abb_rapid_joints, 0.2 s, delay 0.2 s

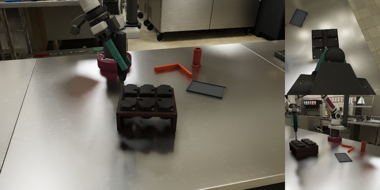R joints 17 35 80 12 77 -119, 493 -23 219, 21 45 -87, 91 -41 1, 30. Camera 1201 -133 531, -84 19 -51, 22 98 1
MoveAbsJ [16.8,34.8,79.9,11.8,76.7,-118.6], vmax, fine, tool0;
g_MoveTo 29.8;

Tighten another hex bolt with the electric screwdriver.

MoveAbsJ [16.9,34.9,81.1,12.7,75.1,-119.0], vmax, fine, tool0;
g_MoveTo 0.6;
